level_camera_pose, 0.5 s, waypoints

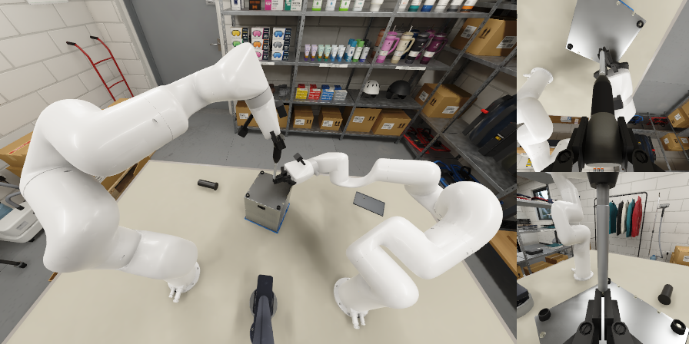R 87 557 483, -92 4 -40, -40 0 92, 3. L 68 348 475, 42 91 2, -3 0 100, 34. Camera 1568, 0 73 68, 100 0 0
R522639371408504460460500592003 L517587369542591502497500600034

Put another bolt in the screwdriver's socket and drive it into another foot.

R522639371408503460460500592018 L517587369542591501497500600020
